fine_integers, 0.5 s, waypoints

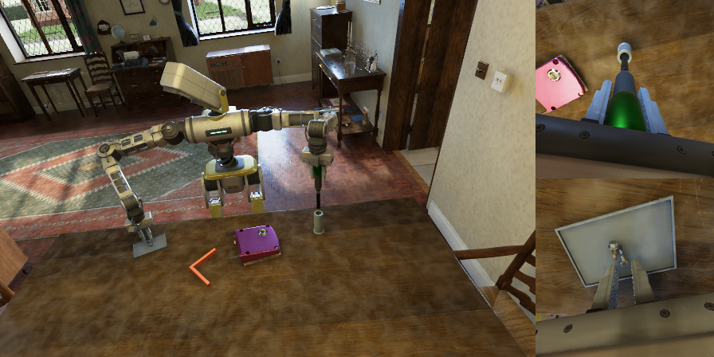R 327 -403 39, -1 0 -100, 27 -96 0, 19. L 411 385 299, 0 0 -100, 50 87 0, 34. Base. Camera 1372 162 987, -82 2 -57, 10 99 -11
32656,-40270,3869,-31091,-4275,75,1910,41149,38465,29903,8063,30344,10,3416,0,0,0

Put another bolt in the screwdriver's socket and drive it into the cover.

32223,-40476,3282,-31020,-4730,70,1910,41142,38448,30008,8067,30345,14,2416,9,-4,-1
